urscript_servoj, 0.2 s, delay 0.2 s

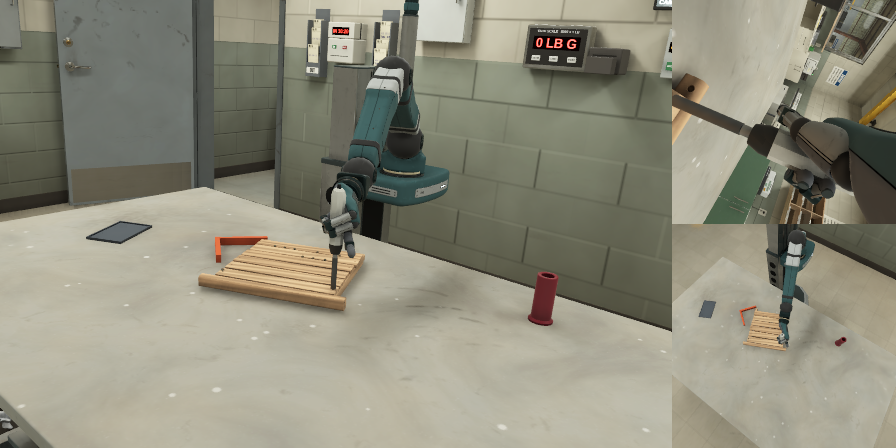R joints 69 48 83 -27 -72, 314 -748 150, -28 -89 -36, 94 -33 9, 0, tips 64 96 78, 21 32 68, 4 34 62. Torso joints 508. Base. Camera 977 -1580 501, -57 77 -29, 79 60 6
servoj([1.2087, 0.8333, 1.4456, -0.4741, -1.2632])
rq_move(255)
set_thumb([0.064, 0.096, 0.078])
set_index([0.021, 0.032, 0.068])
set_middle([0.004, 0.034, 0.062])
set_torso([0.508])
set_base([0.000, 0.000, 0.0000])

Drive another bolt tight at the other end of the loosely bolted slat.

servoj([1.2089, 0.8437, 1.4501, -0.4904, -1.2666])
set_thumb([0.064, 0.095, 0.079])
set_index([0.022, 0.034, 0.063])
set_middle([0.005, 0.038, 0.054])
